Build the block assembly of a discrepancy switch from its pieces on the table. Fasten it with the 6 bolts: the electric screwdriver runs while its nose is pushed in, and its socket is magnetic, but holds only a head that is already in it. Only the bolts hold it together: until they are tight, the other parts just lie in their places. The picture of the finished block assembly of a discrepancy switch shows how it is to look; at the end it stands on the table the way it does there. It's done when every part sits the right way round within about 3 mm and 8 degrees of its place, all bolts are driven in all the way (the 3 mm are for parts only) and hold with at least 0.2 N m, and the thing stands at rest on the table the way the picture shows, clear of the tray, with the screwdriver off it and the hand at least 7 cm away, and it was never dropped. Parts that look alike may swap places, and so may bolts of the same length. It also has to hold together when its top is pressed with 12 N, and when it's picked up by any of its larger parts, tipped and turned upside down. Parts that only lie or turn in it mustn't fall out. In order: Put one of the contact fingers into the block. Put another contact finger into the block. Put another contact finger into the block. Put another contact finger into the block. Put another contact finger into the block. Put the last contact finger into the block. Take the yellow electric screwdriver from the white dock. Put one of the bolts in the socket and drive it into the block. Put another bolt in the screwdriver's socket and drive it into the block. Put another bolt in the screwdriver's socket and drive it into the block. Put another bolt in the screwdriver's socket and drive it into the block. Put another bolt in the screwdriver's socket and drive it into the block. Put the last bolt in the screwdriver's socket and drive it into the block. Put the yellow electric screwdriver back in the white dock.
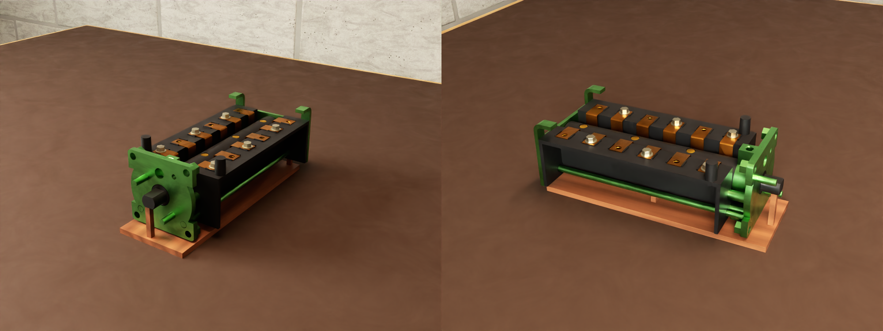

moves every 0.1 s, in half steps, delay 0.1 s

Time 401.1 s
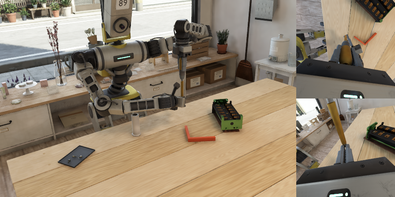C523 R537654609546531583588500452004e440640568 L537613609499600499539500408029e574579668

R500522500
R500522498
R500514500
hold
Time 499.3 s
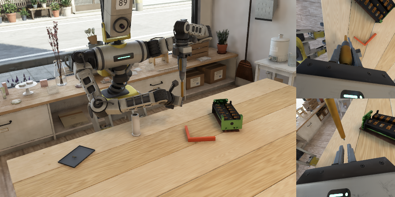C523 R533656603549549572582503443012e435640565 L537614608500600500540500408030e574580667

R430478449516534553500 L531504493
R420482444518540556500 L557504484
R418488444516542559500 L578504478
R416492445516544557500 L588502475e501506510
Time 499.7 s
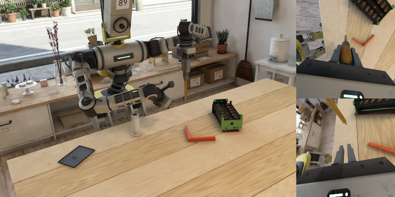C523 R519652592546559566558537427012e423634556 L544615606500600500540500408030e575582668

R412492445514546555503 L592498474
R410492447514548555500 L592494472
R412492449514550553496 L589496470
R414496447511552551500 L590498472
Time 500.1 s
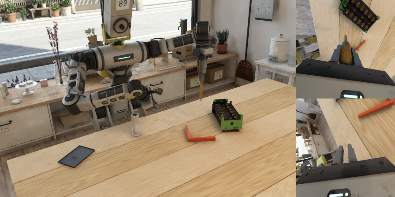C523 R502650582541569559517558420015e407627550 L561615601500600500540500408030e575583668

R414498447511554549500 L590498474
R414500451511556547506 L592500474
R413502453509556545500 L589504470
R413502455507558544500 L587512469
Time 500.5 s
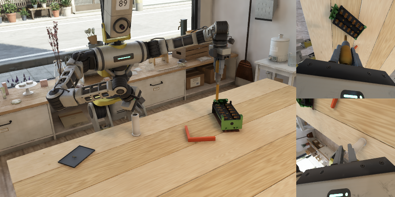C523 R481649569535580549456560433015e391620549 L583615595500600500540501408030e574583662

R413504457506560542500 L585520471
R413504457504560540500 L570534478
R413506455504562540500 L545546485
R415510455504564536500 L523546491
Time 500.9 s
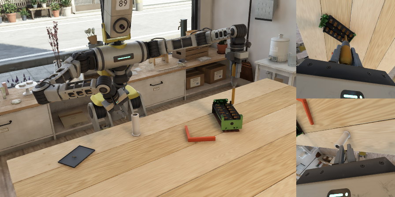C523 R462650560529588539416543465011e376613553 L600620589499600500540501408030e572584652

R417514457502564534503 L508536495
R417516457499564532500 L500520498
R415518455499566530500 L500508500
R413520455499568528496
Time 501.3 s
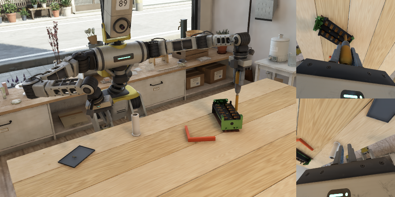C523 R445652551522593529403522506014e364609559 L603628588500600500540500408030e572587652

R415522457497568526500
R421526458495568525500
R425530458492568523500
R427538458492570521500
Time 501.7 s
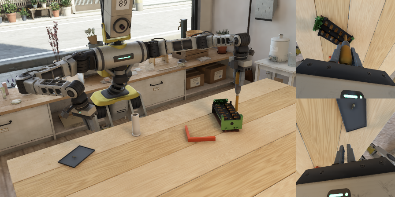C523 R425657540514598517419502559010e354606566 L604628588500600500540500408030e573587652

R429546459490570517500
R444558468489564513500
R466568480491556511500
R483562490493538507500
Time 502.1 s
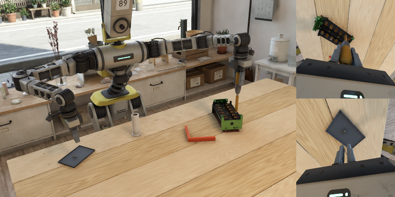C523 R410668532507600505459498591010e349605572 L604628588500600500540500408030e573587652

R494546499496516504500
R498524502
R500510502
hold
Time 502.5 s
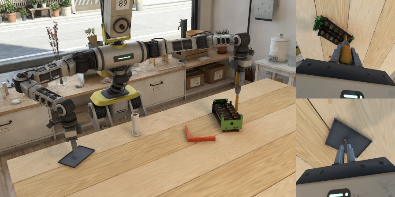C523 R408678531503600501475500597010e349607571 L604628588500600500540500408030e573587652

hold
hold
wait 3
L498502500
L498508500
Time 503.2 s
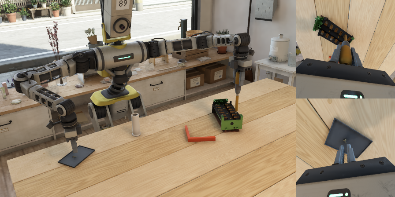C523 R408678531503600501475500597010e349607571 L604628588500600500540500408030e573587652

L498510500
L498508500
L498506500
L498504500
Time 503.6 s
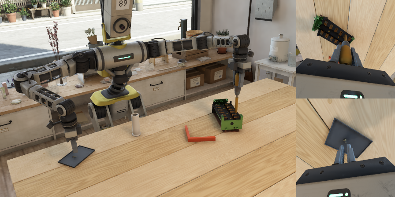C523 R408678531503600501475500597010e349607571 L603630588500600500540500408030e573588652

L498502500
hold
hold
hold
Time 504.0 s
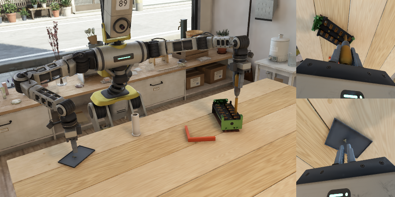C523 R408678531503600501475500597010e349607571 L603631588500600500540500408030e573589652

hold
L500500500
L502504500
L502510500
L502514500
L500516502
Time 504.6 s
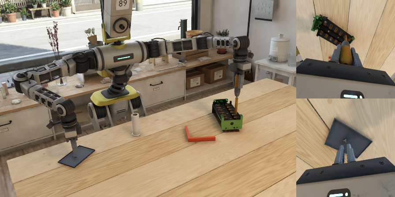C523 R408678531503600501475500597010e349607571 L603632588500600500540500408030e573589652

hold
L500512504
L502512504
hold
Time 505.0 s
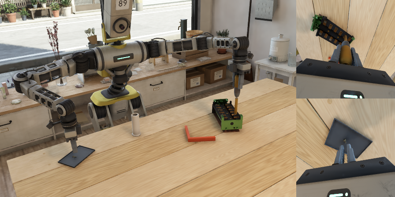C523 R408678531503600501475500597010e349607571 L603632588500600499539499408030e573589653

L502510504502500500500
L503510506
hold
hold
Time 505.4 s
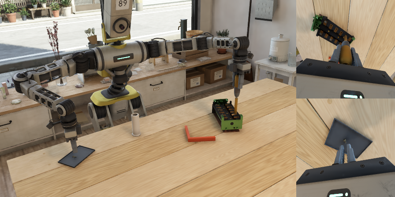C523 R408678531503600501475500597010e349607571 L603632589500600499539499408030e573589653

L500508500
hold
hold
L504510502
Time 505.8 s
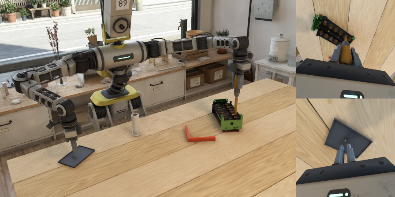C523 R408678531503600501475500597010e349607571 L603632588500600499539499408030e573589654

hold
L502508502
hold
hold
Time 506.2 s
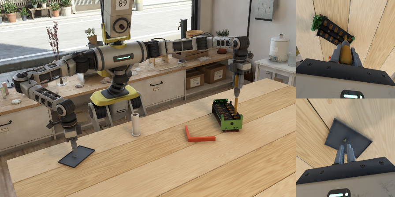C523 R408678531503600501475500597010e349607571 L603632588499600499539499408030e573589653

hold
hold
Le502522498
L504510502
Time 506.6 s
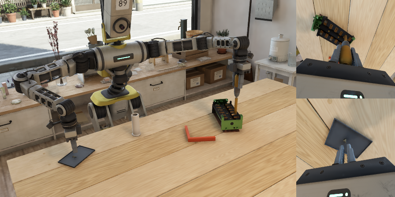C523 R408678531503600501475500597010e349607571 L603632588500600499539499408030e573589653

L506510501
L506508501
L506508501
hold
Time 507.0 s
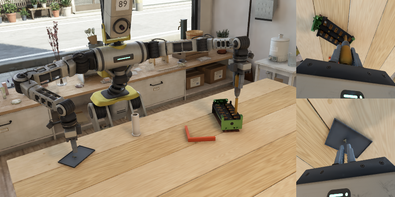C523 R408678531503600501475500597010e349608571 L603632588500600499539499408030e573592653

hold
L502510502
hold
hold
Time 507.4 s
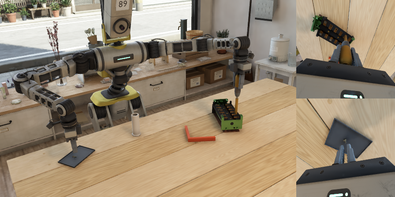C523 R408678531503600501475500597010e349608571 L604632588499600499539499408030e573592652

L502510502
hold
L502510502
hold
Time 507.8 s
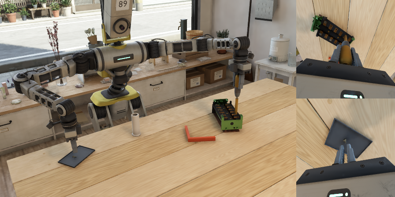C523 R408678531503600501475500597010e349608571 L603632588500600499539499408030e573592653

L502510502
hold
L502510502
hold
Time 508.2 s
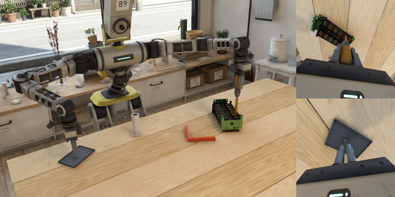C523 R408678531503600501475500597010e349608571 L603633588500600499539499408030e573592653

L502510502
hold
L502510502
hold
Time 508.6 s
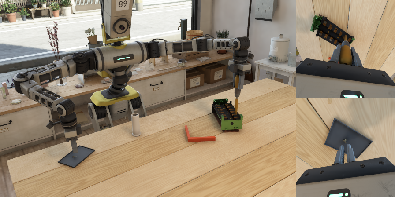C523 R408678531503600501475500597010e349608571 L603633588500600499539499408030e573592653

hold
hold
L502510502
hold
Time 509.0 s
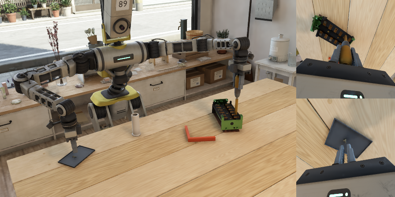C523 R408678531503600501475500597010e349608571 L603633588500600499539499408030e573592653

hold
hold
hold
hold
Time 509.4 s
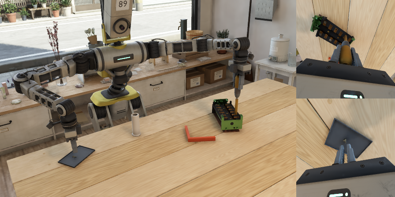C523 R408678531503600501475500597010e349608571 L603633588500600499539499408030e573592653

hold
hold
Le502530496
hold
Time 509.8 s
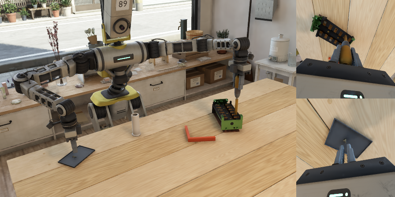C523 R408678531503600501475500597010e349608571 L603633588500600499539499408030e573592653

L504510504
L504510504
hold
L502510502
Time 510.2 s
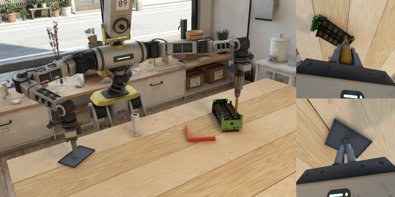C523 R408678531503600501475500597010e349607571 L604633588499600499539499408030e574596652

L502510502
L502512502
hold
hold
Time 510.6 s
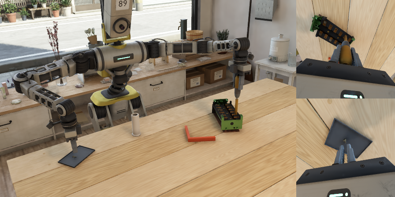C523 R408678531503600501475500597010e349607571 L603634588500600499539499408030e574596652

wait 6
L502512502
hold
hold
hold
Le500512500
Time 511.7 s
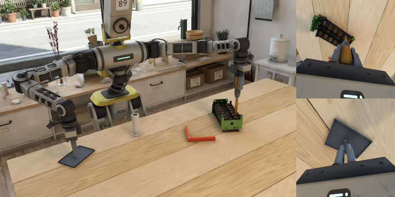C523 R408678531503600501475500597010e349607571 L603634588500600499539499408030e574596652

hold
hold
hold
hold
hold
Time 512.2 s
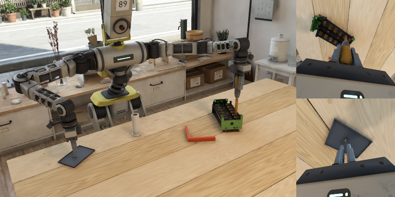C523 R408678531503600501475500597010e349608571 L603634588500600499539499408030e574597652

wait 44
R504514502500494500500 L502506500
R506532501500486500500 L500500498
R504536502500488500500 L500494498
R502530500 L502488498
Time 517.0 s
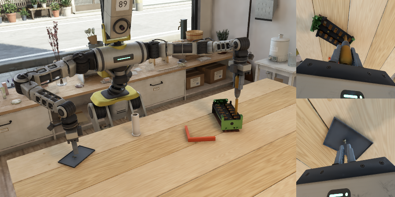C523 R409682531503600501470500595010e350609571 L603633588500600499539500408030e573597651

R502522500 L502478500
R500516502 L500468502
R498510502 L498478502
R500506500500498500500
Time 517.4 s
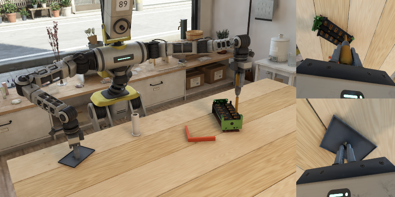C523 R409686531503600501468500595010e350610570 L604630588500600500540500408030e573595650

hold
R500506500500500500490
hold
R498506502
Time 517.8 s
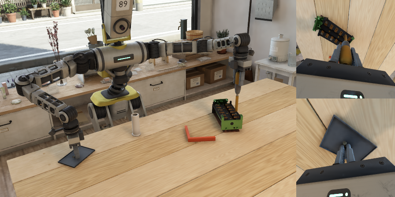C523 R409686531503600501468500595004e351610570 L604628588500600500539500408030e573594650

hold
hold
hold
hold
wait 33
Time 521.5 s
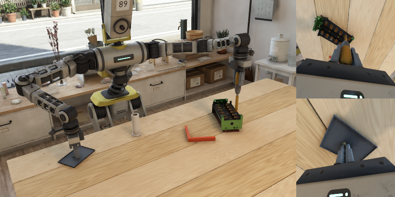C523 R409686531503600501468500595004e350610570 L604629588500600500539500408030e573594650

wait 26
R498494502 L500486500
R500474504 L500466500
R508446503504488496500 L484448504
R515426506507472493500 L459438510e502468518
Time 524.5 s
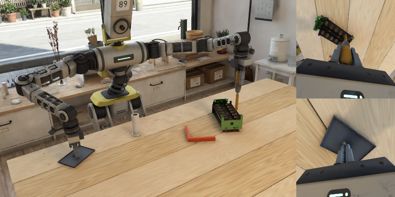C523 R409684532503600501468500595004e350610571 L604625588500600500540500408030e572593649

R528420517511454491500 L434446519e506464542
R545422525513440487500 L416464527e508466555
R560432532512432483500 L411482530e506470556
R570442537512432481500 L410492528e503474548
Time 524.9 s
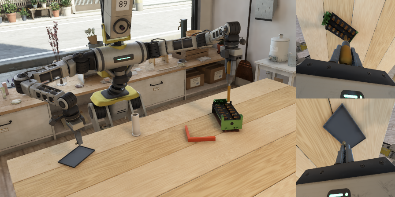C523 R414670534508599508445497583004e351607569 L593615591501600500539499408030e574586657

R575452540512432479500 L408498528
R575460542509434475500 L407500530
R575468542509434473500 L405500530
R577470542507434471500 L403502531e500494518
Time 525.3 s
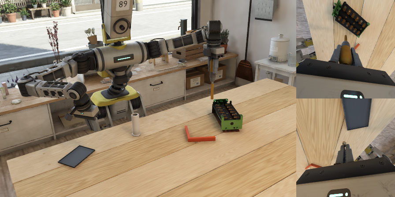C523 R431657543516596524408505539004e358609563 L571614598501600500539499408030e574583666

R579474542507436467500 L404504528
R581478544504438463500 L406502526
R585482545504440461500e554514474 L412500525
R587482545502440462500 L424500522
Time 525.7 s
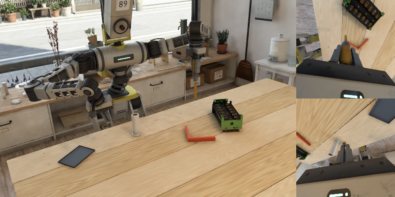C523 R448651553523590538404528492004e369613556 L551615605501600500539499408030e574582669

R589484547502442460500 L444498518
R592488549501444456500 L461496512
R589492547499444454500 L477494507
R585494545497446452500
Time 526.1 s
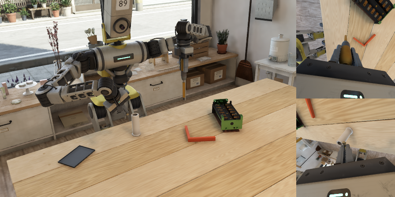C523 R465648562528582549425551459004e383618551 L539614608500600500539500408030e574580668

R583496545497448450500 L498498500
R585496545496450448500
R585500543494452446500
R587506543494454444500 L500500500
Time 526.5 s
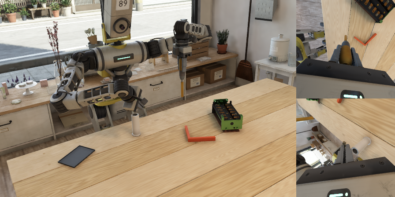C523 R484646572534572561470570435004e399625550 L537614609500600500539500408030e574579668

R585508543492458443500
R584508547492460441500
R584512549492460441500
R586514553491462439500
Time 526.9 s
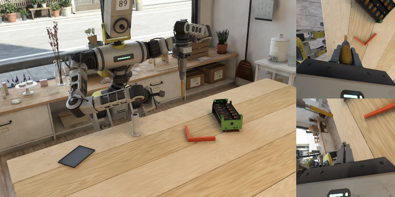C523 R505648583540558571529566430004e414633554 L537614609500600500539500408030e574579668

R584518555489466437500
R577522558489470435500
R570528557489472437500
R566534551489476439500
